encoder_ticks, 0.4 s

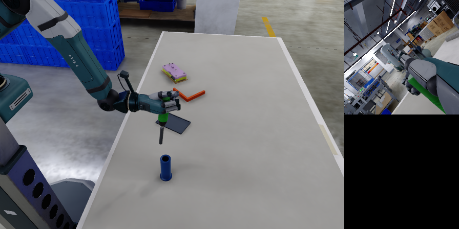R joints 90 48 111 -69 89, 91 -675 1093, 60 -80 0, -80 -60 1, 0, tips 67 95 79, 22 47 80, 5 47 79. Torso joints 710. Base. Camera -519 -735 1551, 74 10 -66, 14 -99 0
3076,2591,3307,1267,3063,0,67,95,79,22,47,80,5,47,79,710,0,0,2048

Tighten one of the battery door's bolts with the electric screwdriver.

2981,2584,3325,1253,3045,0,64,96,79,22,46,74,5,47,73,710,0,0,2048
